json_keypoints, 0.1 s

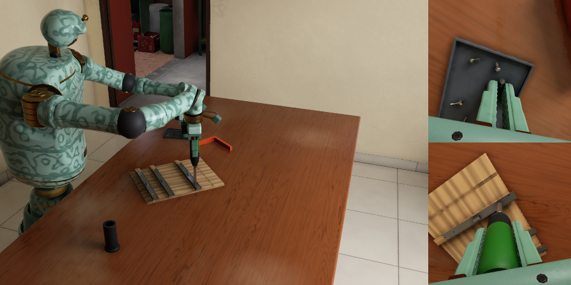R 578 -149 158, 1 0 -100, 0 -100 0, 34. L 560 294 15, 0 0 -100, -13 -99 0, 9. Base. Camera 504 -1623 937, 9 89 -45, 100 -10 1
{"right": {"points": [576.4, -149.3, 278.5, 577.6, -122.1, 158.5, 577.8, -176.2, 158.4]}, "left": {"points": [559.8, 294.0, 135.0, 558.0, 279.5, 15.1, 561.7, 307.9, 15.0]}, "base": [0.0, 0.0, 0.000]}

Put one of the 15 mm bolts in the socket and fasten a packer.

{"right": {"points": [575.9, -149.1, 274.9, 577.2, -139.1, 154.9, 577.3, -159.1, 154.9]}, "left": {"points": [560.0, 294.1, 134.4, 558.1, 279.2, 14.4, 561.8, 308.2, 14.3]}}
